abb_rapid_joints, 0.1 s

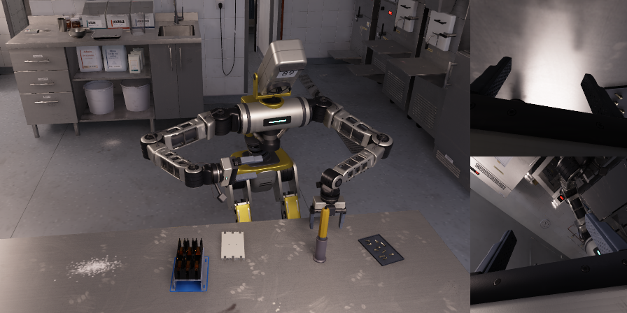R joints 76 73 -74 98 -5 66 33, 423 -195 1114, 0 100 0, -50 0 -87, 99. L joints 76 30 -91 99 -103 84 -125, 426 93 813, 0 0 -100, 26 97 0, 100. Torso joints 367. Base. Camera 1615 -610 1864, -84 24 -49, 28 96 0
T_ROB_R: MoveAbsJ [75.9,73.5,-73.9,98.2,-5.2,66.0,33.5], vmax, fine, tool0;
T_ROB_R: g_MoveTo 99.0;
T_ROB_L: MoveAbsJ [76.4,30.0,-91.5,99.0,-102.9,84.1,-125.1], vmax, fine, tool0;
T_ROB_L: g_MoveTo 100.1;
Set_torso [366.6];
Set_base [0.0,0.0,0.0];

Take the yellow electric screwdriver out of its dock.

! wait
